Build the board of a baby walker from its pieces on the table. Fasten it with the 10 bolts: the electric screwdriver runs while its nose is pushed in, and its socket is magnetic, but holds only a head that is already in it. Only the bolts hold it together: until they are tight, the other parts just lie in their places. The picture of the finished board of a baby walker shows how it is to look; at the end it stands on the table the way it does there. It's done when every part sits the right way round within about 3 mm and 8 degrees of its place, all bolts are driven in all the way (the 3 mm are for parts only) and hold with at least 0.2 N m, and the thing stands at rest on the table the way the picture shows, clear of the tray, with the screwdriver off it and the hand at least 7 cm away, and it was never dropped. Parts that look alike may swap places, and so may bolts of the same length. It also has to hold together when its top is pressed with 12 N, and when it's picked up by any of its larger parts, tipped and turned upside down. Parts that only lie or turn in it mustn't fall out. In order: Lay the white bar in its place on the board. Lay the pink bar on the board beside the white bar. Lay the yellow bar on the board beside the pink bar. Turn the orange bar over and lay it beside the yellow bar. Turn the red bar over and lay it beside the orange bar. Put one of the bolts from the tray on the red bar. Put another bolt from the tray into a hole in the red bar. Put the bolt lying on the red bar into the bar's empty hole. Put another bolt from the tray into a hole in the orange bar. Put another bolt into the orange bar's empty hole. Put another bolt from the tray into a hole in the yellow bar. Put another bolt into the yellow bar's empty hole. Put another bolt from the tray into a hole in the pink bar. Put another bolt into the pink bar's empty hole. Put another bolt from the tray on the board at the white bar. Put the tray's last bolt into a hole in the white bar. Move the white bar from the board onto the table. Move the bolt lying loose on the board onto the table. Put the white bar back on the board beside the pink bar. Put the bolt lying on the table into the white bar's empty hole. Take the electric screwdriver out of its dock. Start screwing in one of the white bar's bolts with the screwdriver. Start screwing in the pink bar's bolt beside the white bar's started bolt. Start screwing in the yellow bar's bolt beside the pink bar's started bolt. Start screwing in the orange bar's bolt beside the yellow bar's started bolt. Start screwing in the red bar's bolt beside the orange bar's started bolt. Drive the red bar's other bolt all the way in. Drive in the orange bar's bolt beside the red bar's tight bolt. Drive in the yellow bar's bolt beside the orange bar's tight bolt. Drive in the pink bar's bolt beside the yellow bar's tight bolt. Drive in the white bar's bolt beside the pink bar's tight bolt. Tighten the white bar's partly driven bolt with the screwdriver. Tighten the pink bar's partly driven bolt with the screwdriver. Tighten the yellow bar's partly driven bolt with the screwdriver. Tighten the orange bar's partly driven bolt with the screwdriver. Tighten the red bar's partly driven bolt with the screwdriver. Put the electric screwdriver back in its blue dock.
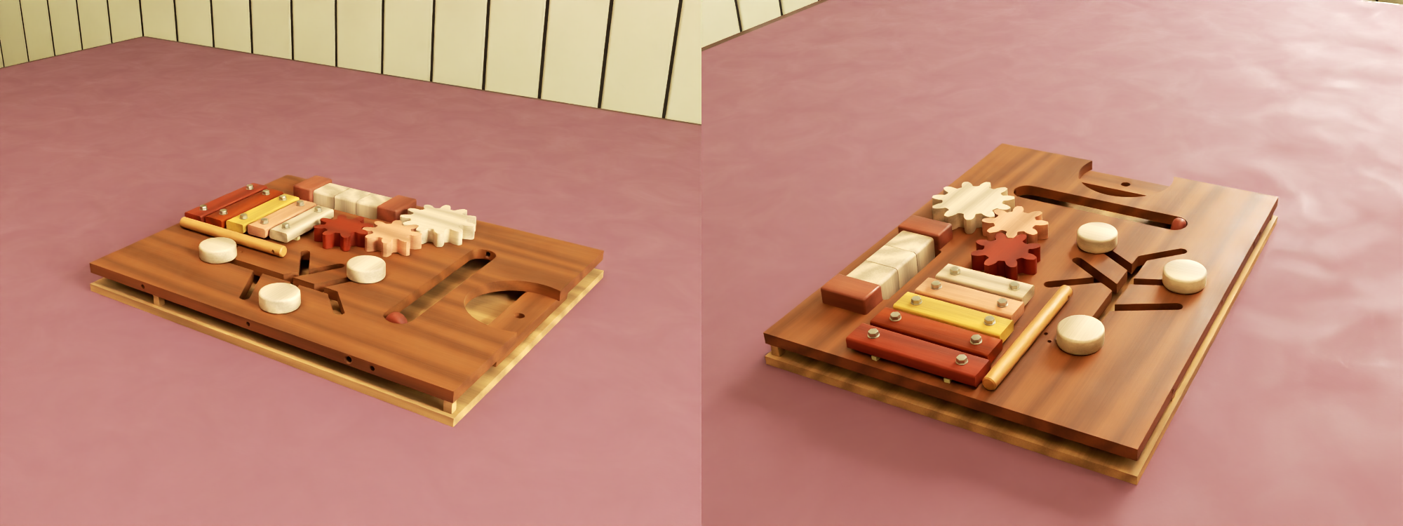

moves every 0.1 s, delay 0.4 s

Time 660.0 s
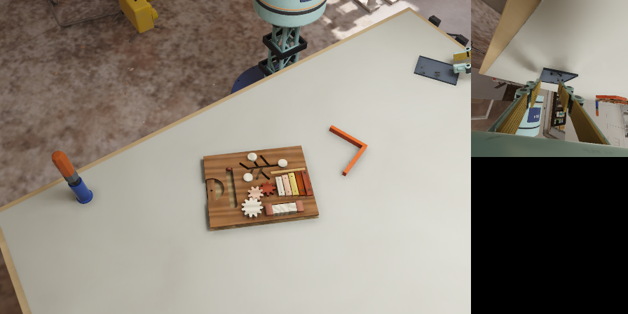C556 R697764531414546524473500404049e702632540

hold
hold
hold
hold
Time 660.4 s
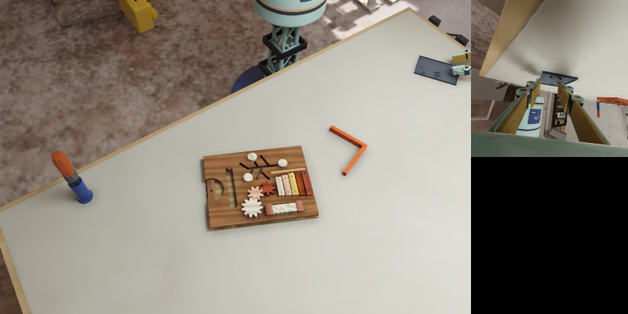C556 R697765531415546525472500404049e701633539

hold
hold
hold
hold
R500500500500500500460
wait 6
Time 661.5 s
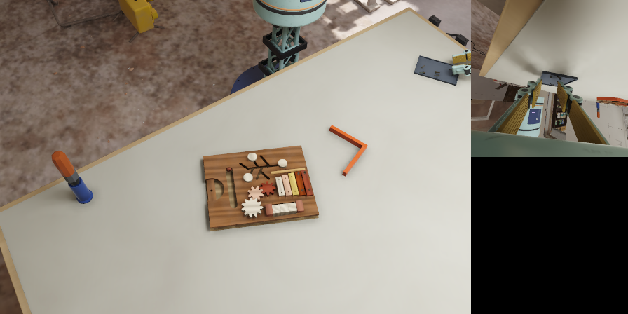C556 R697765531415546525472500404045e701633539

R500502500
R500505500
R500506501
R500506501
R500504500
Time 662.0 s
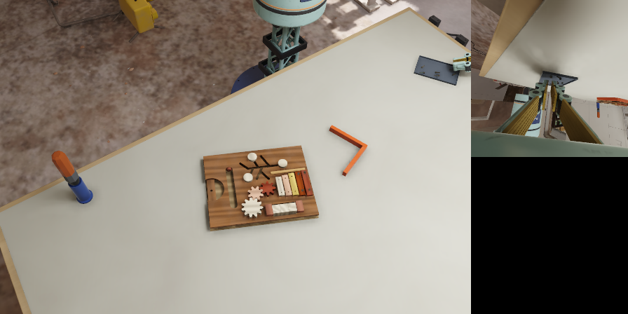C556 R697765531415546525472500404009e701633539

R500504500
R501502500
R501501500
hold
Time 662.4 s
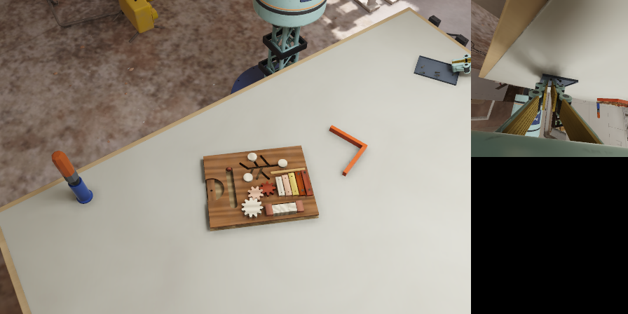C556 R696767531415546525472500404009e701635539

R500501500500500500491
hold
hold
hold
